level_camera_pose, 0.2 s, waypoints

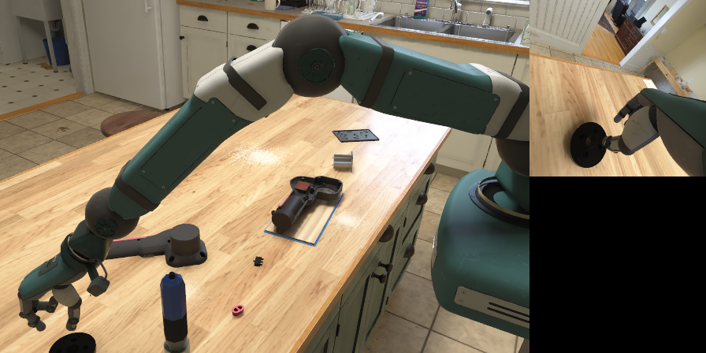R -317 576 540, 0 100 3, -100 0 -7, 19, tips 15 23 125, 15 70 125, 6 43 74. Base. Camera 653, 2 47 88, 100 -4 0
R421644385500600503400500493019t500500500i500500500m500500500 B500500500

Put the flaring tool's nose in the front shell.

R421647385500600503400500493019
